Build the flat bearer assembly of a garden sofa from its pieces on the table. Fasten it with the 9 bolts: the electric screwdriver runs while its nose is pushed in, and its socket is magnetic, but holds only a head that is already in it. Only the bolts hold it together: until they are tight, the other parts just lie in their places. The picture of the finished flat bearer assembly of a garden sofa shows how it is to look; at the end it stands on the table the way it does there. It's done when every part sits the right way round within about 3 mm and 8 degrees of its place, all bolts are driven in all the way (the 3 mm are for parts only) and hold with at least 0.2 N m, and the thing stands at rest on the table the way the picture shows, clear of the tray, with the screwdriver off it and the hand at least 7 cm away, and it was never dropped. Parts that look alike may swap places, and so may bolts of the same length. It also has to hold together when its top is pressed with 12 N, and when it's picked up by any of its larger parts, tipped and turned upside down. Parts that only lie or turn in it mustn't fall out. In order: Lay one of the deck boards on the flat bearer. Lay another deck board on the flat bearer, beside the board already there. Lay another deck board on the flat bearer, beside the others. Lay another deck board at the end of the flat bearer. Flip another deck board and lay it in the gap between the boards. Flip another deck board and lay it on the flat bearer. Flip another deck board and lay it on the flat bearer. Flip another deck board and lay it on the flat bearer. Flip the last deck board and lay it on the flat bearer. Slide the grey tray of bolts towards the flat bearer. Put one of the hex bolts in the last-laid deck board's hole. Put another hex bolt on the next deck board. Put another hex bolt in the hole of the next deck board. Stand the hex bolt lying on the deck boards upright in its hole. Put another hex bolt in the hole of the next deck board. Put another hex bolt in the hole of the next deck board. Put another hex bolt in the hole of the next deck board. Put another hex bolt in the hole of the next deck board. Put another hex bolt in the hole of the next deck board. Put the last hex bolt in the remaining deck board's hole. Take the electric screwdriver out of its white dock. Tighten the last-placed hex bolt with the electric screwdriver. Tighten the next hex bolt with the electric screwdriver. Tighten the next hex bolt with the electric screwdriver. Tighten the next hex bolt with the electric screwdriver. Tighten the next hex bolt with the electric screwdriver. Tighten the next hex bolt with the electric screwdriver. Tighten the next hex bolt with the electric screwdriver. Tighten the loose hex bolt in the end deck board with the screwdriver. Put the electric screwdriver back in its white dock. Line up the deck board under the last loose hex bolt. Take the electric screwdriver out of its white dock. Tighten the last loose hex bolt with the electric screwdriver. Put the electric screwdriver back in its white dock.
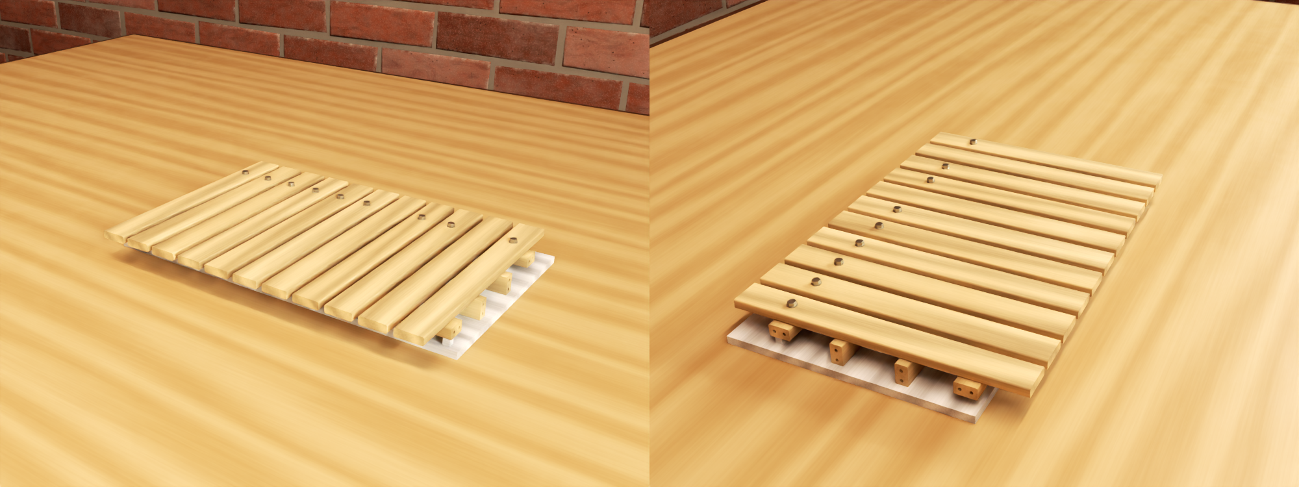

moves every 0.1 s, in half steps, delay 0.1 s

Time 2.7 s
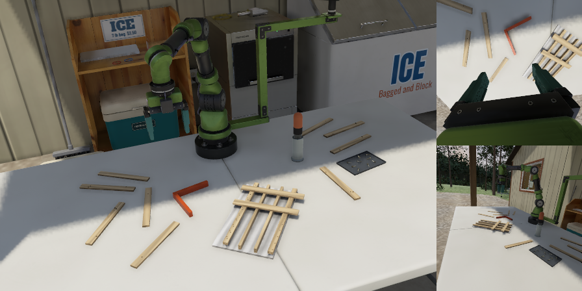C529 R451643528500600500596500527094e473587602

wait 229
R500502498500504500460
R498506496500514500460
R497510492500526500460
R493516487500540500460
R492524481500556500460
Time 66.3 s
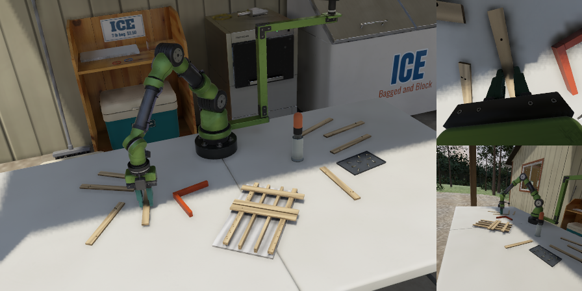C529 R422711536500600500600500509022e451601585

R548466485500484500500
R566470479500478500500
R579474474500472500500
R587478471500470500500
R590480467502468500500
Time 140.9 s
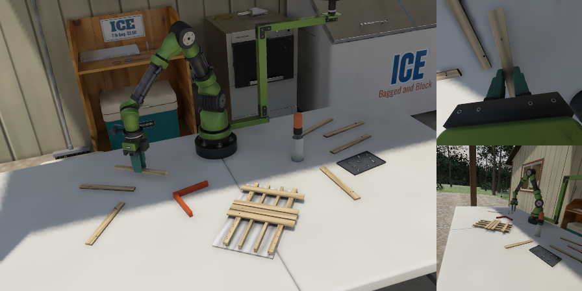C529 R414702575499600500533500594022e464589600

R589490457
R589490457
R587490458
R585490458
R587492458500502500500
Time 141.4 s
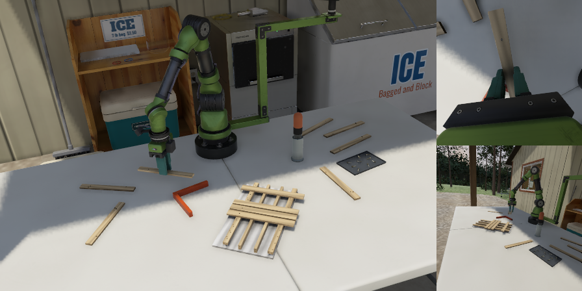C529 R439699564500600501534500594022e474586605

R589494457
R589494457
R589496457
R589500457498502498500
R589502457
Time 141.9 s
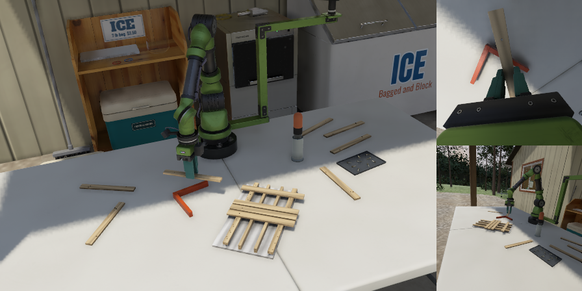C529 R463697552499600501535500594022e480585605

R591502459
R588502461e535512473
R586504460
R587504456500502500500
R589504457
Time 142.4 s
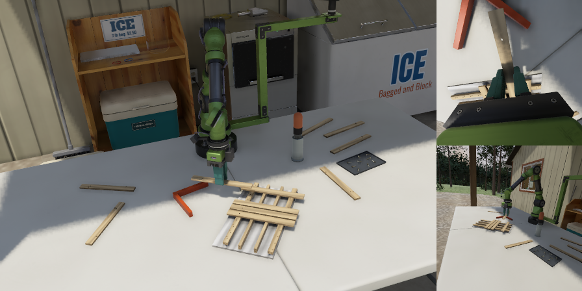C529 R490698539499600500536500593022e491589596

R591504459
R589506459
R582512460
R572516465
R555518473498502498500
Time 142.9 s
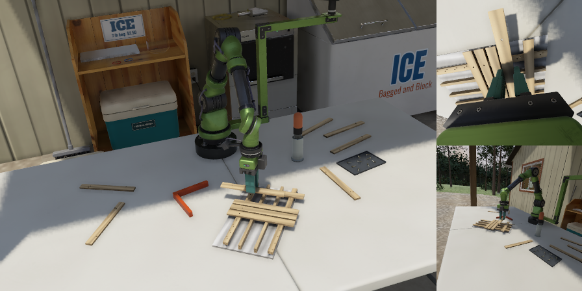C529 R514700528499600501536500593022e501596587

R538518480
R519516488
R507512495500500500500
R500506498
hold
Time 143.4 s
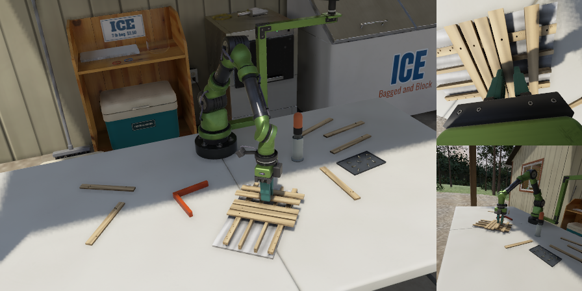C529 R521704524500600500537500593022e504600584

hold
hold
R500500500
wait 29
R500502500
R500506500
R502510500
R502512498
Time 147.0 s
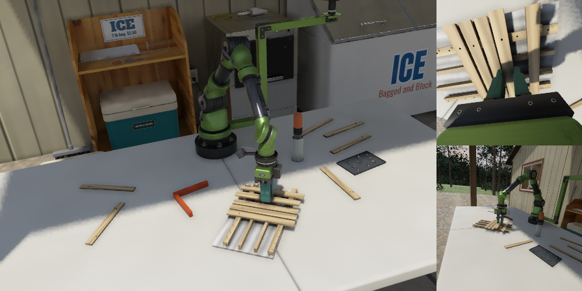C529 R521705524500600500537500593022e505600583

R502510498
R500506498
hold
hold
hold
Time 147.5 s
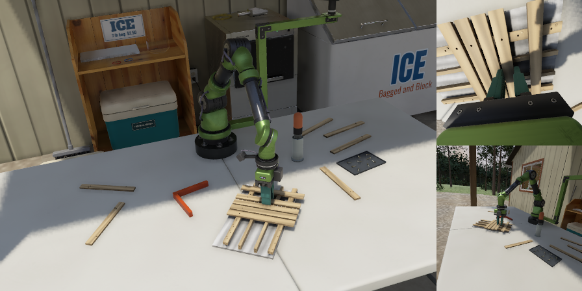C529 R521707524500600500537500593022e505601583

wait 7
R500500502500498500500
hold
R500500500
hold
hold
hold
hold
R500500500500500500513
hold
hold
hold
hold
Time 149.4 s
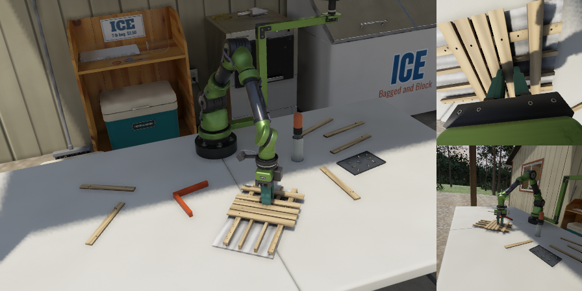C529 R521707524500600500536500593026e505601583

hold
hold
R500492500
R500480500
R502474500
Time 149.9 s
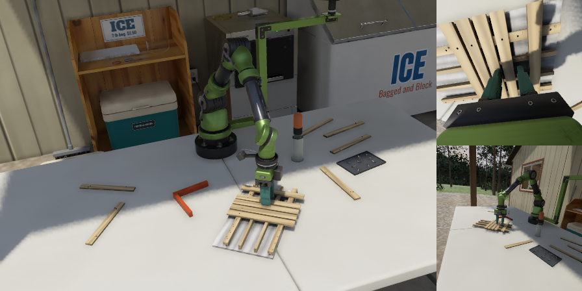C529 R521706524500600500536500593035e505601583

R502474500
R500482500
R500492500
hold
hold
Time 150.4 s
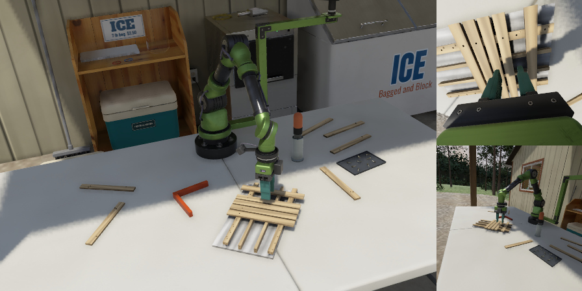C529 R521701524500600500536500593035e504599585

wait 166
R502500500
R512500501500504500500
R524498502500510500500
R544496506500516500500
R563494508500522500500
R581492514500528500500
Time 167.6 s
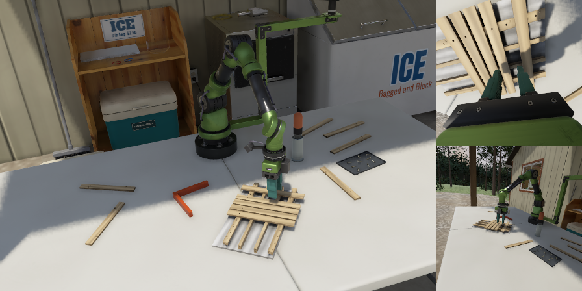C529 R531700526500600500547500588035e508600586

R593490519500532500500
R596490528500534500500e550514521
R593494533500534500500
R594492542500534498500
R592490547500534498500
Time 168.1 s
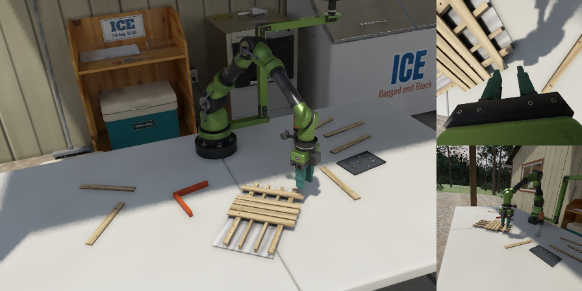C529 R554698533499600500570501571035e518603591

R587492553500534500500
R583496557500534500500
R578498562500534500500
R576498568500534500500
R573498576500532500500
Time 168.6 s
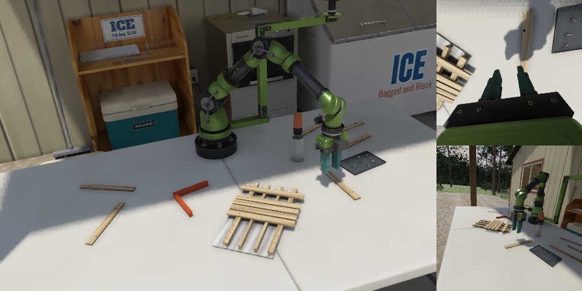C529 R579696550499600500591501542035e530606601

R570498579500532498500e519504530
R562500583500534498500e506500519
R554498584500534500500e503498514
R547498589500532500500e501496514
R541498593500532500500e498494516
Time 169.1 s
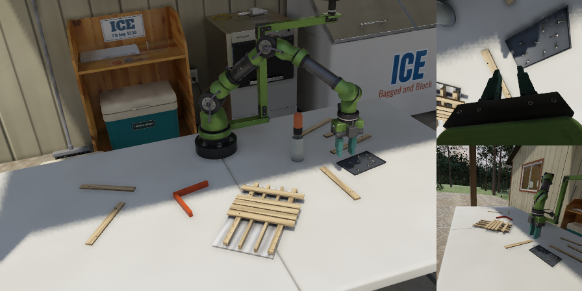C529 R595696574499600500599501513035e533606608

R533500594500534500500e498494516
R526500597500534498500e498494516
R518502600500534498500e496492516
R512504600500534500500e497494514
R504508599500534500500e499496512
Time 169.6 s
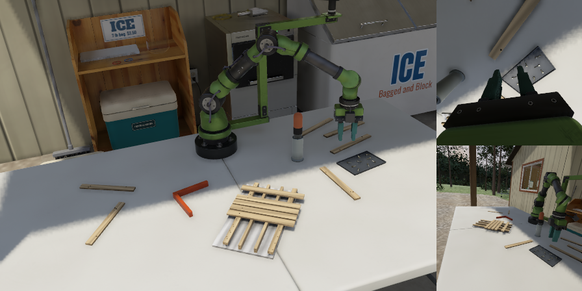C529 R602696598500600499599500484035e533605611

R500510600502534500500e499496510
R492510600502534500500e497496510
R486508599500534500500e497494510
R476508598500534500500e495494510
R468510597500536500500e495494510
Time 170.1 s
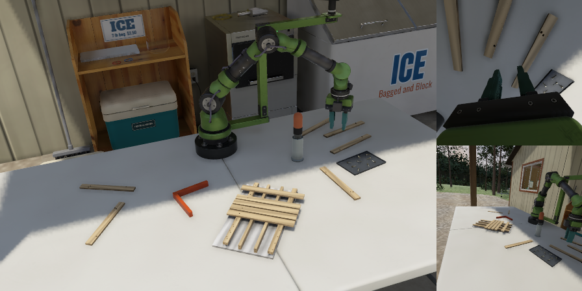C529 R600699625500600499589500454035e532604615

R462512595500536500500e495494508
R459512590502534500500e497498506
R460512578502532500500e500500504
R463510569500528500500e504502504
R475506552500520500500e506504501
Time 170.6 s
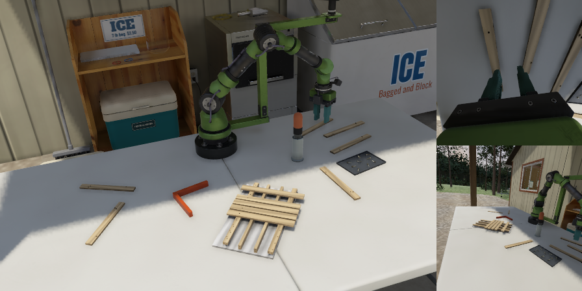C529 R589702649500600500570500429035e531603617

R487504533500514500500e506508497
R492504515
R497502506
hold
hold
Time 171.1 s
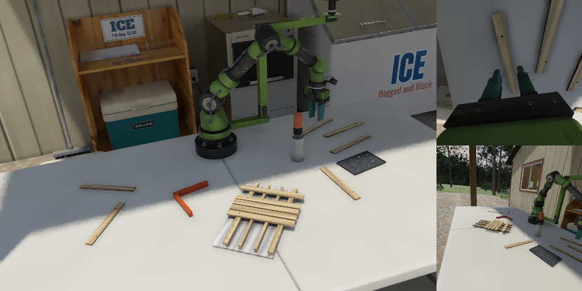C529 R586703656500600499564500423035e533604617

hold
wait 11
R500504500
R500512502
R500522502e515516489
R500532502
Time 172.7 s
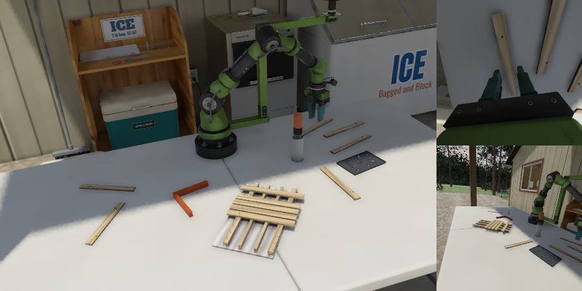C529 R586705656500600499564500423035e533604617

R500538502e521524490
R498534502
R498526500e513518491
R500520500500502500500
R500514500e507512491
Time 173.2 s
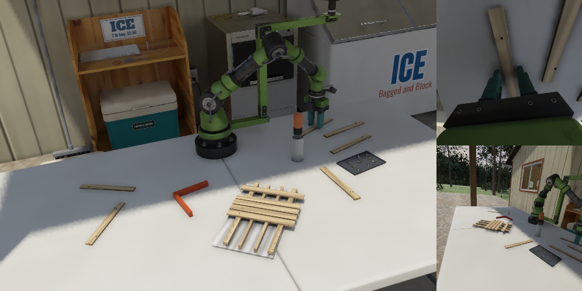C529 R586714656500600499564500423035e539611614

R500506500
R500504500
hold
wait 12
R500498500
R500494500500500500497
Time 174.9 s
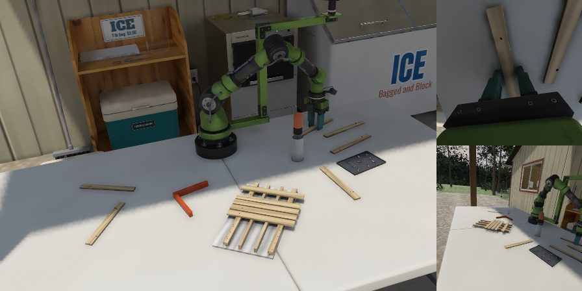C529 R586714656500600500563500423035e539611613

R500492500
hold
hold
R500500500500500500497
hold
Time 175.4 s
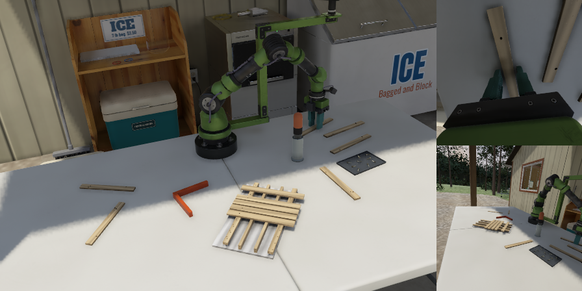C529 R586713656500600500563500423029e539611613

R500500500500500500497
hold
R500500500500500500497
hold
R500500500500500500497
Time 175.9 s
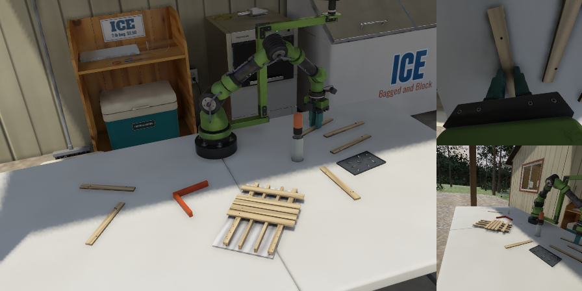C529 R586713656500600500563500423023e539611613

hold
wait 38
R500496500
R500490500
R500478498500498500500
R503464494500496500500
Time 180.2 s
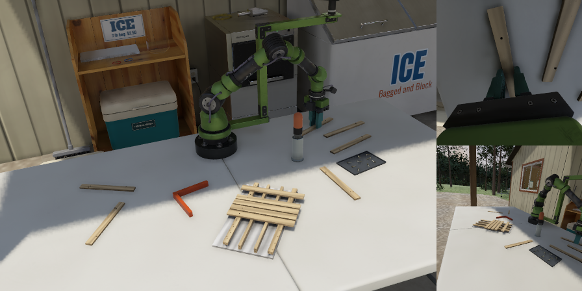C529 R586712656500600500564500423022e538609613

R503446486500494500500
R503430474500490500500
R504420464500484500500
R505416454500482500500e456470476
R505416448500480500500
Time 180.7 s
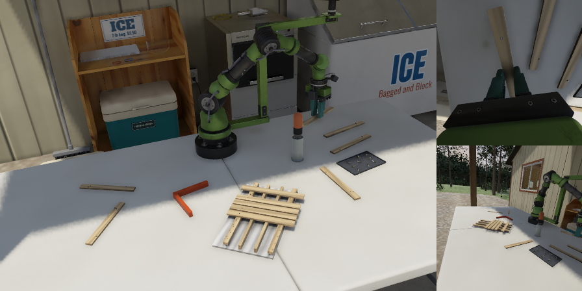C529 R587694650500600500571500430022e528601609

R506416444500478500500
R502420442500476502500
R500426436500472502500
R497434427500468500500
R494442421498466500500e462488478
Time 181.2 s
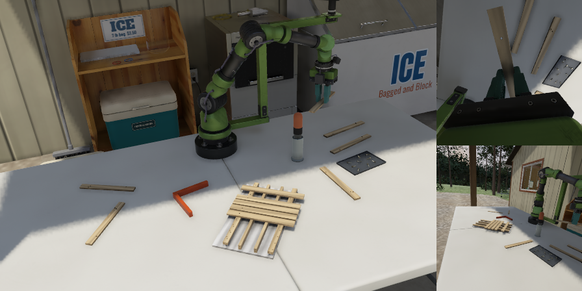C529 R587672633500600500585500448022e516595605

R492450417498464500500
R488456414500462500500
R481460412500460502500
R473466407500460502500
R469472406500458500500
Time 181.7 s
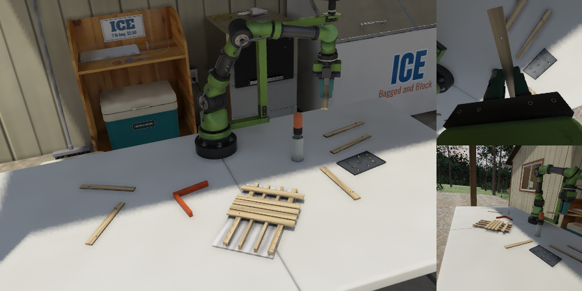C529 R584659609500600500598500481022e506592599

R465476408498456500500e462496480
R461484412498456500500
R459492411500456500500
R452500413500454502500
R444508414500454502500
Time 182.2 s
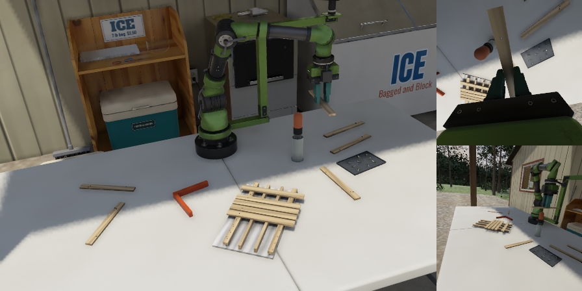C529 R574654587501600500598499518022e497591595

R440516420500456500500
R437522423498456500500e456502481
R435530429498456502500
R434540433500458502500
R434546439500460500500
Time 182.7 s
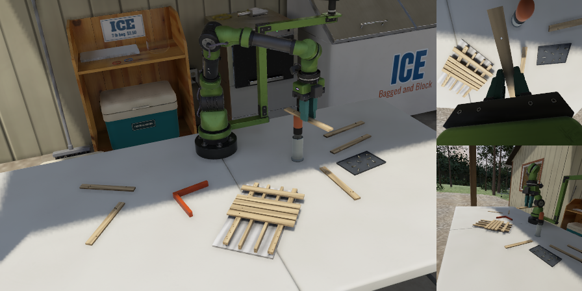C529 R558659565500600500582500557022e485591591

R435552447500462500500
R440560454500464500500e462516474
R448568461500468500500
R453576467498472502500
R456582474498476502500e473528465
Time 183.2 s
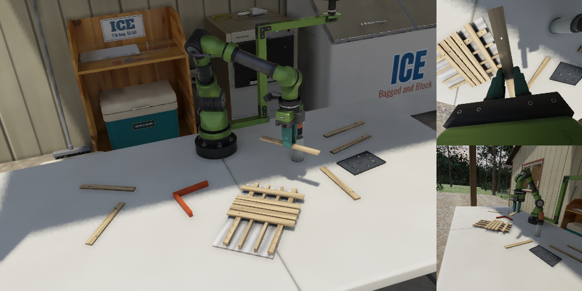C529 R541675551500600501558499582022e474595584

R458584478500480500500
R462582480500482500500
R469574485500484500500
R477562490500488500500
R485544492500492500500
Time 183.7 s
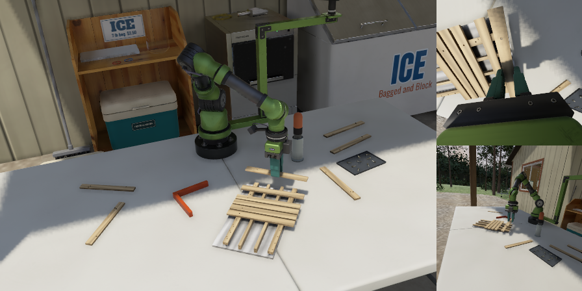C529 R530697545500600500541500591022e469603575

R494526497
R500512500
hold
hold
hold
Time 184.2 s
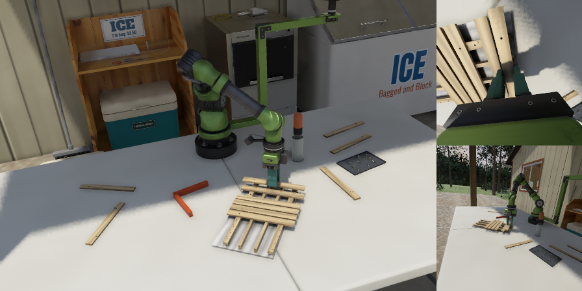C529 R528704544500600500537500593022e469606572

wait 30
R500502500
R502504498
R502508496
R502510496
R504510498
R504508498
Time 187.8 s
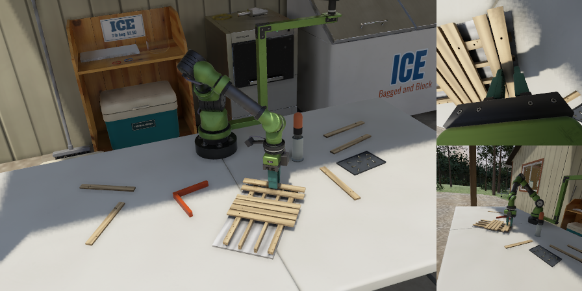C529 R529706543500600500538500593022e470607571

R502506500
R500502500
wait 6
R500500500500500500513
hold
hold
hold
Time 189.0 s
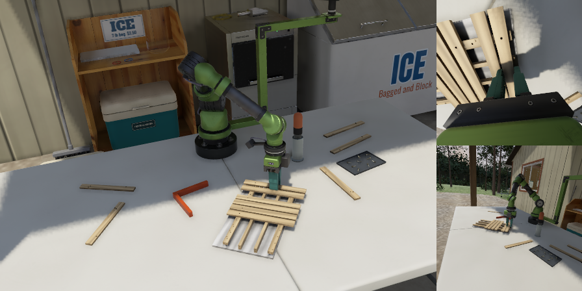C529 R529707543500600500537500593022e470607570

hold
hold
R500498500
R500488500
R500478500e493494507
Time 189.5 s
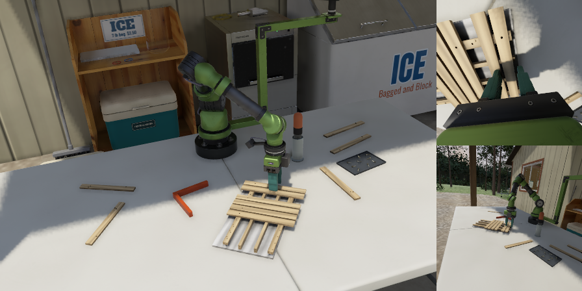C529 R529706543500600500537500593035e470607571

R500474500
R500476500
R500484500
hold
hold
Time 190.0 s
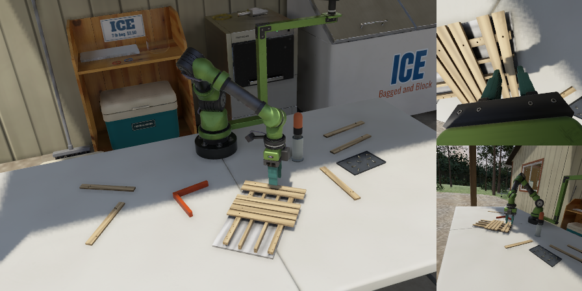C529 R529701543500600500537500593035e469605573

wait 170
R492500499500508502500
R482498500502518502500
R466496503504534504500
R451494503505548507500
R440492502507562507500e480486522
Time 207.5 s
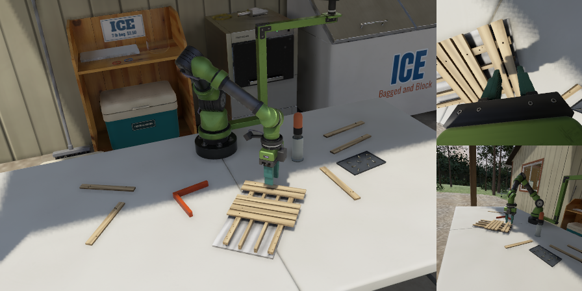C529 R524700544497600502555499584035e467602576

R431492503509572509500
R429492505511574509500
R429494505511574507500e473488525
R429494507512576505500
R429492509512576503500
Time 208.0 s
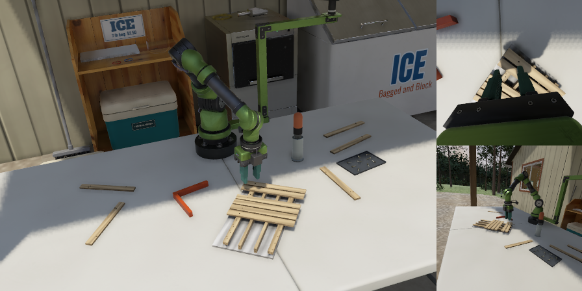C529 R505698545496599515595499530035e460599583

R429492507514576501500
R431494505514574499500e493484529
R431496503512574497500e513478529
R434496501511574495500e519480526
R434496499511574493500e512486519
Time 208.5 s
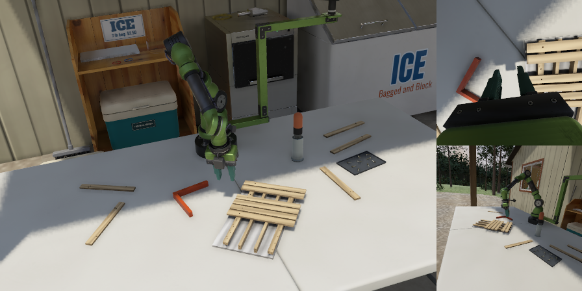C529 R486697546512596524591499459035e459594591

R434496499511576493500e505492515
R436498500509576491500e499494512
R436500500507574491500e497496510
R434502497505574488500e495498506
R434504495505576488500
